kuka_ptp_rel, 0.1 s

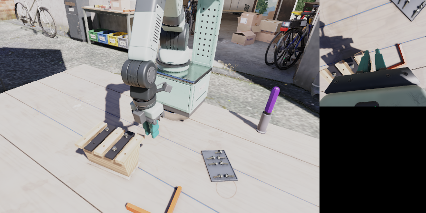R joints -19 38 -2 113 12 38 13, 382 115 162, -18 6 -98, 11 99 4, 18. Camera 817 419 596, -72 -45 -53, -55 84 2

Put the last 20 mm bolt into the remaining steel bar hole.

PTP_REL {A1 -1.12, A2 2.04, A3 1.31, A4 -2.45, A5 -2.21, A6 3.60, A7 -2.64}
